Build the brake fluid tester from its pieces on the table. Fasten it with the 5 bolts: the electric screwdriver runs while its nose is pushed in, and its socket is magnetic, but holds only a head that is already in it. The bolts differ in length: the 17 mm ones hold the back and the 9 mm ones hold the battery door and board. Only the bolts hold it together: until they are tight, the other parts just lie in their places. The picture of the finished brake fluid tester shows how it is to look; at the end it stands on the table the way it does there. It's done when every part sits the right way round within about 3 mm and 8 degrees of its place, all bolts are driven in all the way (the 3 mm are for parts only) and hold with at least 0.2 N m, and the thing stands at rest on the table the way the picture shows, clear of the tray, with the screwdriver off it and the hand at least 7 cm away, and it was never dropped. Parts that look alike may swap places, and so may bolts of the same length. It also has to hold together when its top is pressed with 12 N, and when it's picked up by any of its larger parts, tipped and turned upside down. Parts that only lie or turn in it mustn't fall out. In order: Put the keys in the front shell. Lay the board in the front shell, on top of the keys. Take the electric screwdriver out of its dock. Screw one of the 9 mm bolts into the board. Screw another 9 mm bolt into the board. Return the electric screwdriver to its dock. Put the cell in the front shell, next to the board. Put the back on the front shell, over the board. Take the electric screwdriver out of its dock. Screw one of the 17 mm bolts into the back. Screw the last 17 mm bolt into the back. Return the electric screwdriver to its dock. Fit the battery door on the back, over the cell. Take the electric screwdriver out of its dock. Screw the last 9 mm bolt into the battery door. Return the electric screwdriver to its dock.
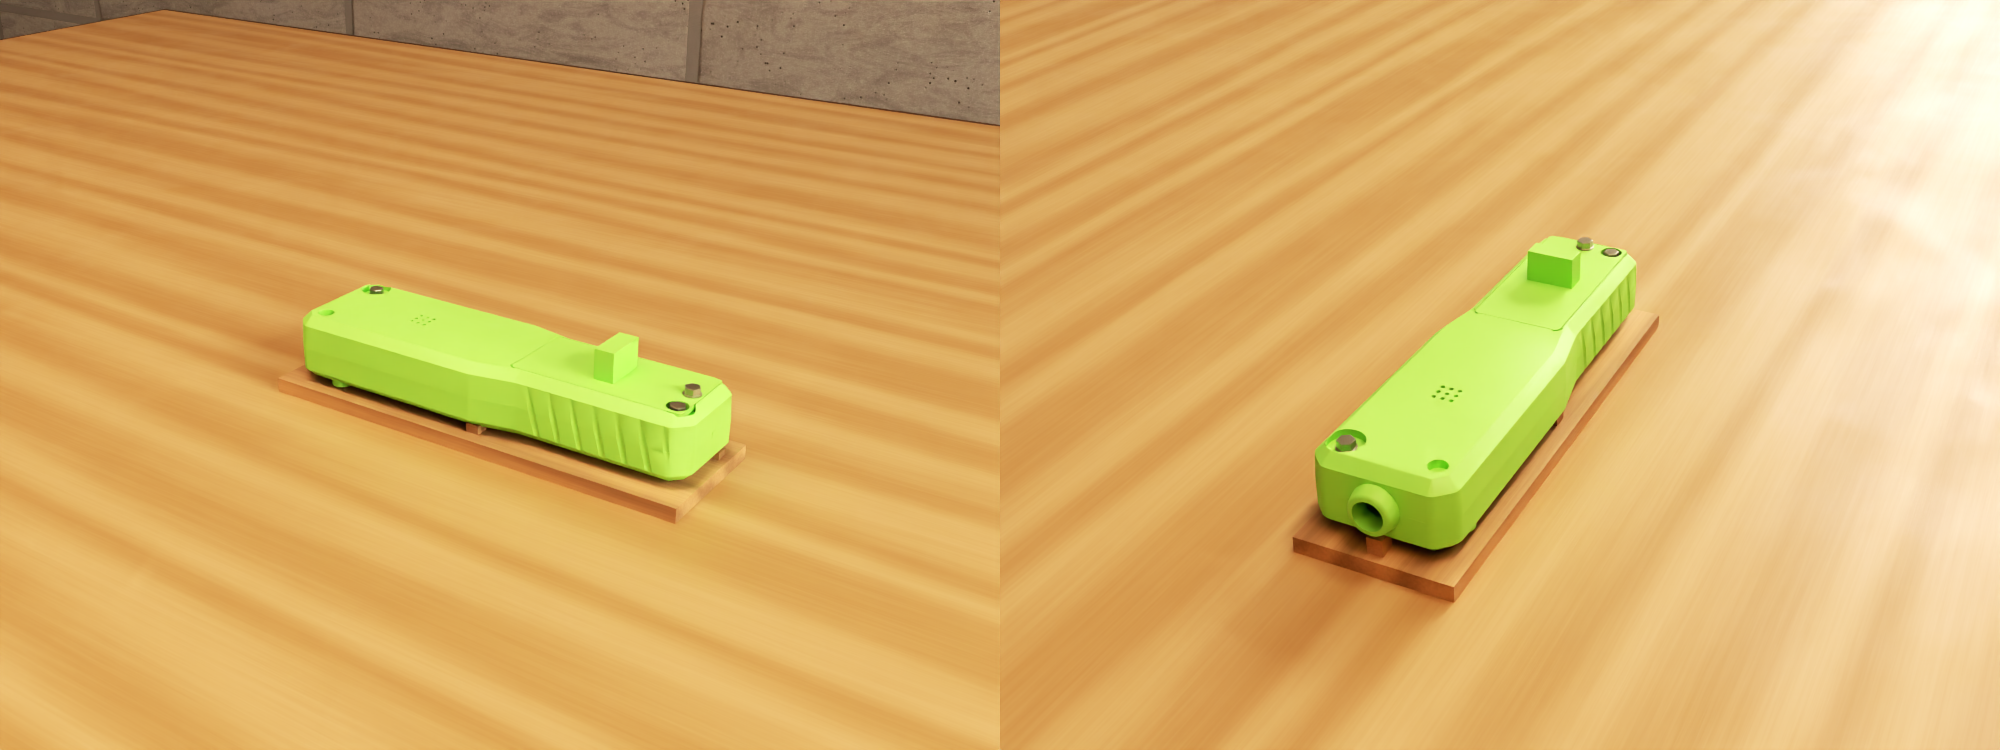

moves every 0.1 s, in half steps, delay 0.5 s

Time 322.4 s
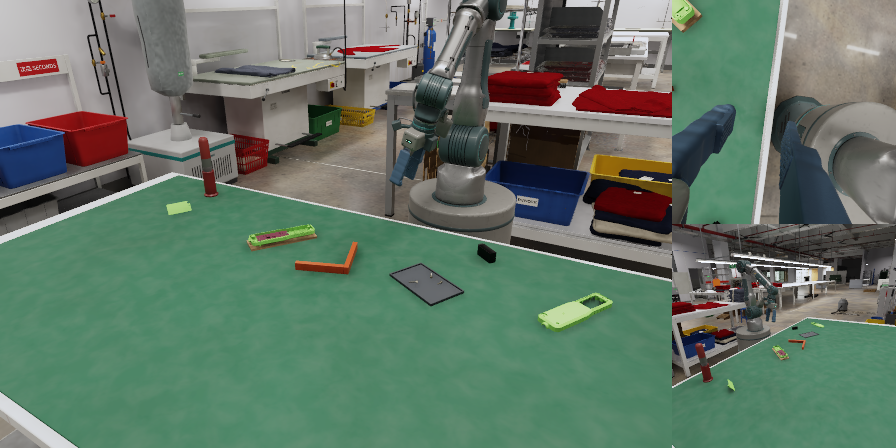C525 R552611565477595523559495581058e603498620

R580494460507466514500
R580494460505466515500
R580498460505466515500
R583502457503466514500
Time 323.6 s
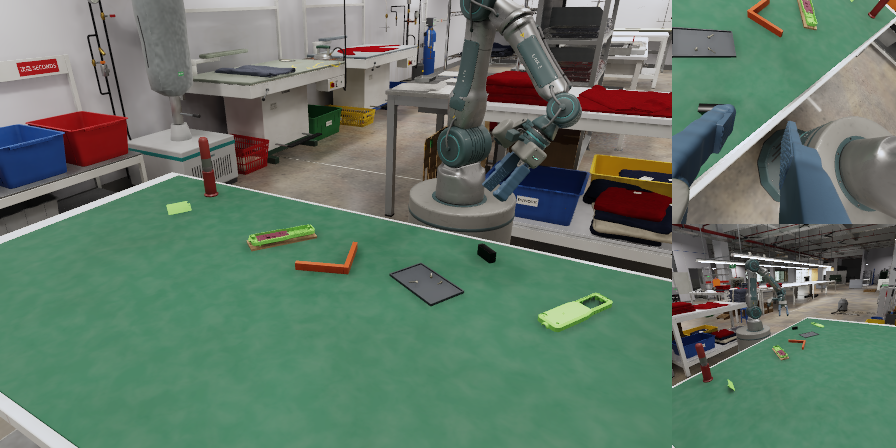C525 R600611539435576500491492599058e603497595

R505544498
R501528503
R499514502
hold
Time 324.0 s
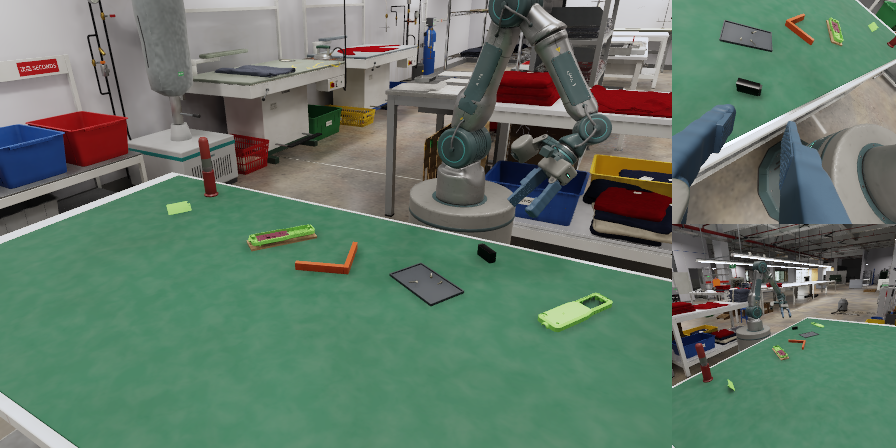C525 R612622532429570488475491597058e618502582

hold
R501498503
hold
hold
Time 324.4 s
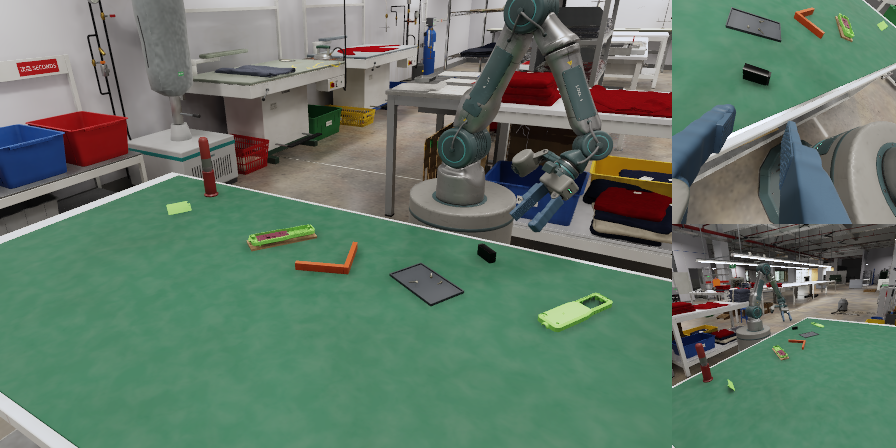C525 R613629532430570487474491596058e623504577

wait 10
R489498495
R476500485
R453502472
R435502459500502500500
R422500448
R420498442
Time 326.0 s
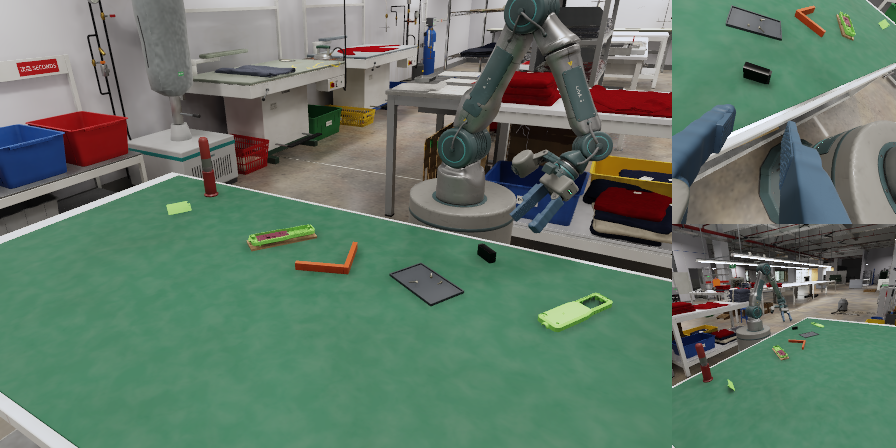C525 R613629532430570487474491596058e622504577

R431500452497500501500
R445504466
R465510481497500501500
R480514491
